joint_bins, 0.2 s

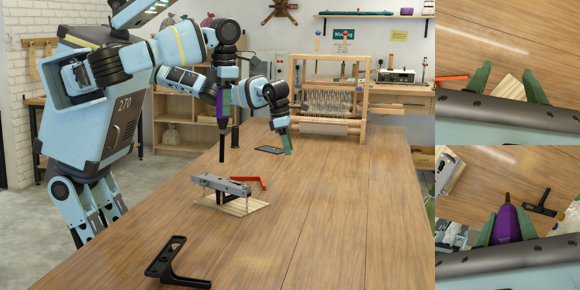R joints 124 50 -88 81 -81 106 3, 532 -350 400, 0 0 -100, 50 -87 0, 34. L joints 91 -4 -54 41 -138 87 36, 673 43 203, 25 0 -97, 1 -100 0, 55. Torso joints 472. Base. Camera 840 -1646 637, -24 94 -24, 97 24 1

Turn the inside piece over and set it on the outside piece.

128 128 128 127 128 128 127 0 129 127 128 125 128 127 127 128 128 125 114 128
